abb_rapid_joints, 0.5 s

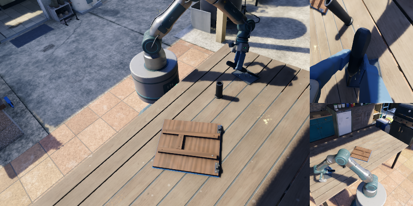R joints -41 38 99 -36 62 17, 504 244 829, 18 -53 -83, -67 55 -49, 29. Torso joints 58. Base. Camera 1054 -800 1770, -57 40 -72, 69 71 -15
MoveAbsJ [-41.3,37.7,98.7,-35.7,62.5,17.3], vmax, fine, tool0;
g_MoveTo 28.8;
Set_torso [57.6];
Set_base [0.0,0.0,0.0];

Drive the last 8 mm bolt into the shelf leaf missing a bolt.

MoveAbsJ [-33.4,36.5,94.6,-14.0,61.8,4.1], vmax, fine, tool0;
g_MoveTo 0.0;
